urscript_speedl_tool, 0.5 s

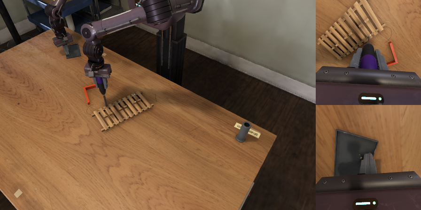R -599 942 1305, 0 100 0, -75 0 -66, 0. L -265 785 822, 0 100 0, -99 0 12, 31. Base. Camera 964, 1 75 66, 100 -1 0

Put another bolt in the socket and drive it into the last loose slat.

speedl(in_tool([0.003, 0.001, 0.004, 0.00, 0.00, 0.00]), a=5) # right
rq_move(254) # right
speedl(in_tool([0.002, 0.000, 0.007, 0.00, 0.00, 0.00]), a=5) # left
rq_move(255) # left
set_base([0.000, 0.000, 0.000])
